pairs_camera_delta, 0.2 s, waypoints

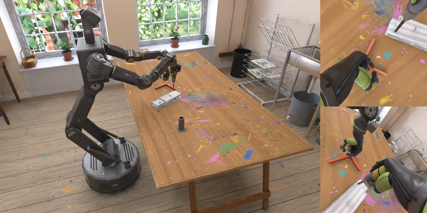R 108 -252 1823, 2 82 58, 41 -53 74, 26, tips 16 28 123, 25 68 125, 7 69 125, -10 43 56, -22 42 51. L 10 -239 2004, -59 80 15, -79 -53 -31, 3, tips 18 -34 106, 18 -60 108, 7 -44 74, -10 -40 66, -21 -39 60. Base. Camera 980, -3 -84 -55

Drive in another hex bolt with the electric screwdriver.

R: position x=+0 y=+7 z=+3 rotation rx=-0.2 ry=-0.1 rz=+0.2 grip=-15 thumb thumb_x=+3 thumb_y=+25 thumb_z=-9 index index_x=-2 index_y=-13 index_z=-4 middle middle_x=-1 middle_y=-13 middle_z=-5 ring ring_x=+0 ring_y=-1 ring_z=-1 little little_x=+0 little_y=+0 little_z=+0 | L: position x=+0 y=+0 z=+0 rotation rx=+0.1 ry=+0.0 rz=+0.0 grip=-1 index index_x=+0 index_y=+0 index_z=+0 middle middle_x=+0 middle_y=+0 middle_z=-1 ring ring_x=+0 ring_y=+0 ring_z=+0 little little_x=+0 little_y=+0 little_z=+0 | base forward=+0 left=+0 turn_left=+0.0
